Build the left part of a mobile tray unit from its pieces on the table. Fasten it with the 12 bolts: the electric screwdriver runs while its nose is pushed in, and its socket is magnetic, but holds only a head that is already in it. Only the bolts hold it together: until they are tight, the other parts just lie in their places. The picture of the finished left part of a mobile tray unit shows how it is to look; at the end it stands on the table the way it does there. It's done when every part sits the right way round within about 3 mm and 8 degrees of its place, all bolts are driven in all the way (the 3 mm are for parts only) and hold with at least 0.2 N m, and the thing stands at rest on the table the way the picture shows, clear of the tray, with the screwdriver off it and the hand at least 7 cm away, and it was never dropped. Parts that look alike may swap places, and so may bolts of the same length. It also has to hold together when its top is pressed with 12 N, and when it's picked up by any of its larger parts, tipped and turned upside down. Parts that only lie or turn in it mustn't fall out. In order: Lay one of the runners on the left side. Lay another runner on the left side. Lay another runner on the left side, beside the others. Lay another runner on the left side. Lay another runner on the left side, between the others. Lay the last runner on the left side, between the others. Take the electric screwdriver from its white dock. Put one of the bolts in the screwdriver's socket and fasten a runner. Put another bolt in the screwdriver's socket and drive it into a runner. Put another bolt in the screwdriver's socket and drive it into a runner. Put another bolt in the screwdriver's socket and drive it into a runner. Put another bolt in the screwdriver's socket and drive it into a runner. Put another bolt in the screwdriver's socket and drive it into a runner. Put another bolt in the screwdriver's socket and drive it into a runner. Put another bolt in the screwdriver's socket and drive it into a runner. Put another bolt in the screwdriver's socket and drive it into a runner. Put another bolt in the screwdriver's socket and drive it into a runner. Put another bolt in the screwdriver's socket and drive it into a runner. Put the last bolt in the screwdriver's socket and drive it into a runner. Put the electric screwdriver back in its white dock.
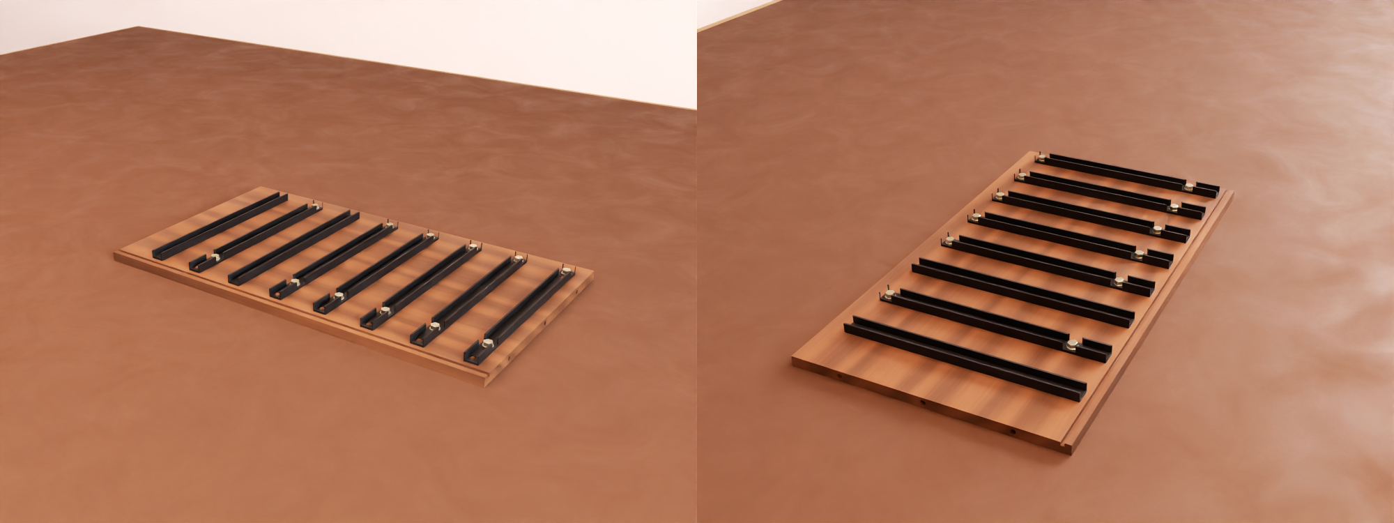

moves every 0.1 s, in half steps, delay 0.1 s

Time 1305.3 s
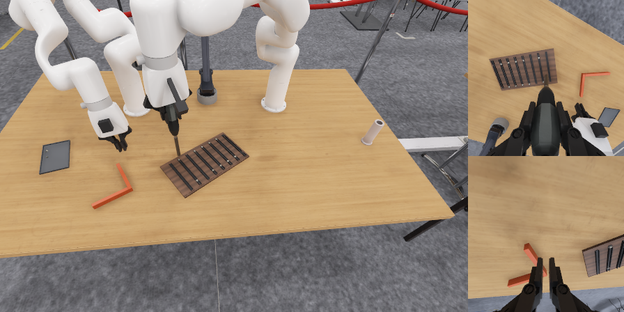C550 R405669397517596478597488521000e348571495 L464615381500600501415501448029e538565455

R412498493505538507500
R413500495505540507500
R415500497503538508500
R413506499503540508500
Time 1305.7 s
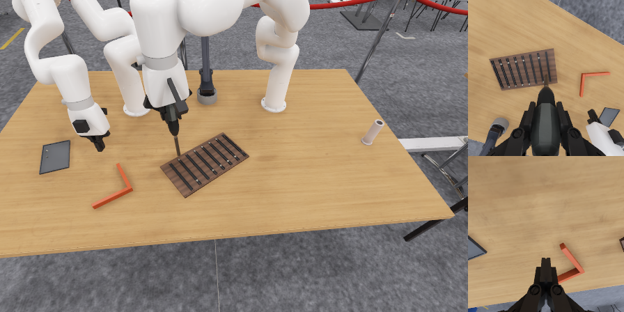C550 R386669396506598479599493492000e353569501 L464615381500600501415501448029e538565455

R415508499501538508500
R415510499499538508500e524482501
R411508499499540508500
R413508499499540506500
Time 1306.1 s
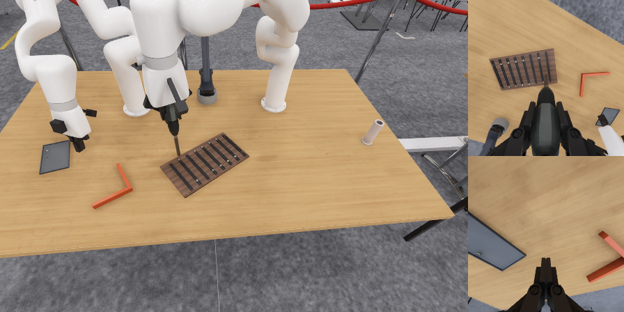C550 R368671396494598479593498464000e358565501 L464615381500600501415501448029e538565455

R413506497497538506500
R415506497495538507500
R417506496495538509500
R415510497493540509500e516480466
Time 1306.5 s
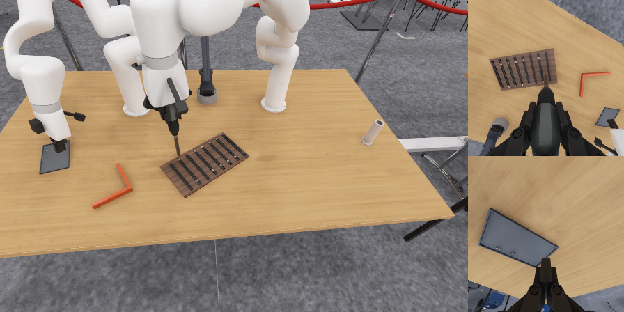C550 R350672395484596479580501440000e363560496 L464615381500600501415501448029e538565455

R421512498493536507500
R425516499493532505500 L500498500
R439520498495526505500
R455526498497518504500
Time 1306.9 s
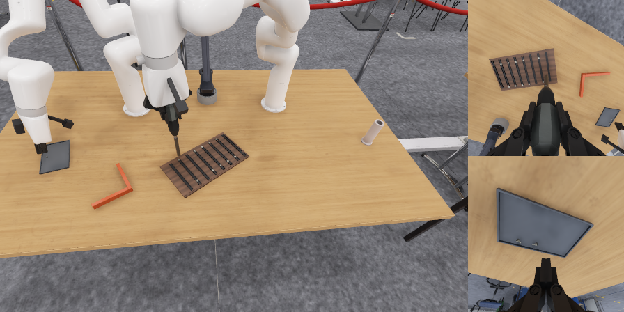C550 R334675395475595480563500422000e364558488 L464615381500600501415501448029e538565455

R473528497497510504500
R486528502498506502500
R496524502
R499516504
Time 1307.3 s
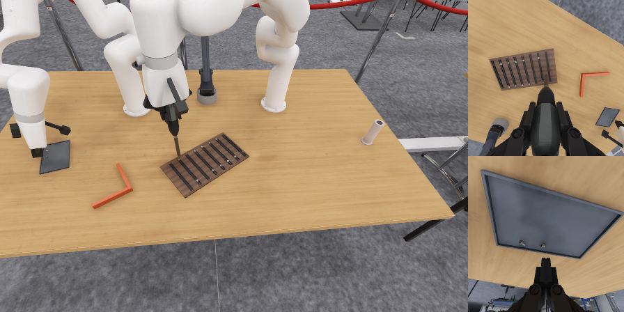C550 R330681395472594480559500419000e360560484 L464615381500600501415501448029e538565455

R501510504
hold
hold
R500500500
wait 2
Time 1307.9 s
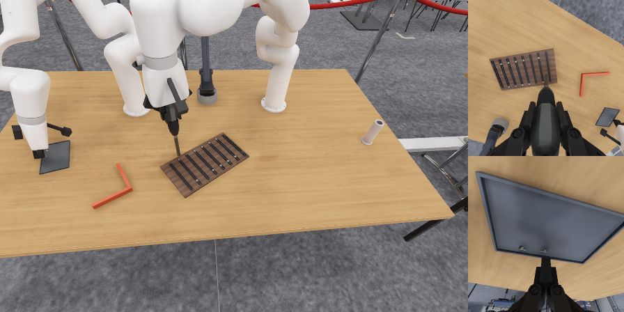C550 R330682395472594480559500419000e359560484 L464615381500600501415501448029e538565455

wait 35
R500502500
R500506500
R500508502
R498506502
R498506500
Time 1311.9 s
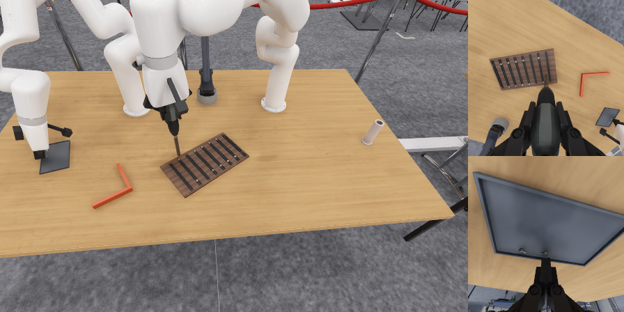C550 R330684396472594480559500419000e358561484 L464615381500600501415501448029e538565455

hold
R500504500
R500502502
R504502503
